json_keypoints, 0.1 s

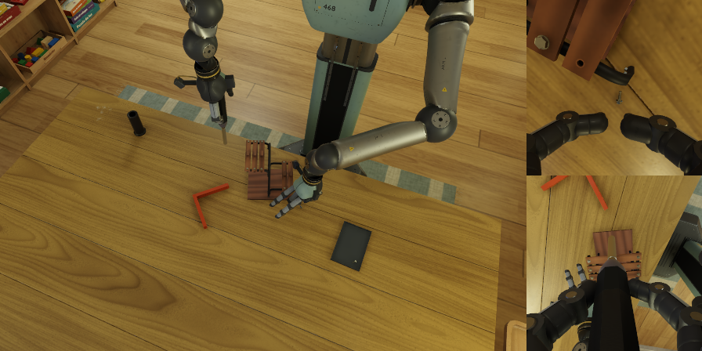R 510 -240 377, -5 8 -100, -94 -35 1, 22, tips 0 -22 144, 23 77 145, 0 17 145, -23 78 145. L 509 30 37, 8 -9 -99, -70 70 -12, 9, tips 0 14 129, 23 -102 129, 0 -12 130, -23 -103 129. Base. Camera 1106 123 1143, -50 -20 -85, -37 93 0
{"right": {"points": [515.5, -249.9, 496.1, 529.2, -232.4, 376.3, 490.4, -247.1, 376.9], "thumb": [0.0, -21.8, 144.5], "index": [23.0, 77.1, 145.2], "middle": [0.0, 17.5, 145.0], "ring": [-23.0, 77.5, 145.0]}, "left": {"points": [499.3, 40.4, 156.4, 499.2, 39.7, 35.5, 519.5, 19.5, 39.1], "thumb": [0.0, 14.1, 128.6], "index": [23.0, -102.4, 129.4], "middle": [0.0, -12.5, 130.4], "ring": [-23.0, -102.7, 129.0]}, "base": [0.0, 0.0, 0.000]}

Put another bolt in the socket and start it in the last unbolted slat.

{"right": {"points": [515.5, -249.8, 497.0, 522.2, -235.0, 377.4, 497.3, -244.4, 377.8], "thumb": [0.0, -2.4, 137.2], "middle": [0.0, -13.3, 128.1], "ring": [-23.0, 78.1, 145.3]}, "left": {"points": [497.9, 39.2, 145.8, 497.5, 38.8, 24.9, 517.9, 18.0, 28.5], "thumb": [0.0, 14.6, 128.7], "index": [23.0, -101.5, 129.7], "middle": [0.0, -12.6, 130.3], "ring": [-23.0, -102.9, 129.4]}, "base": [0.1, -0.1, 0.000]}
